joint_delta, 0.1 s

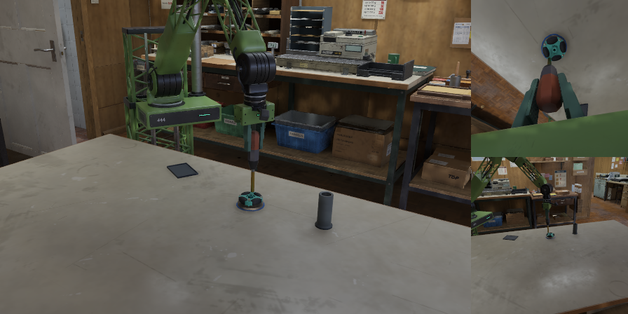R joints -1 42 94 -1 44 -5, 908 14 166, -1 -1 -100, 12 -99 1, 31. Torso joints 607. Base. Camera 1985 -552 599, -85 40 -35, 42 91 0

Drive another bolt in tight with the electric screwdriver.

R501503501502499498469 B500500500
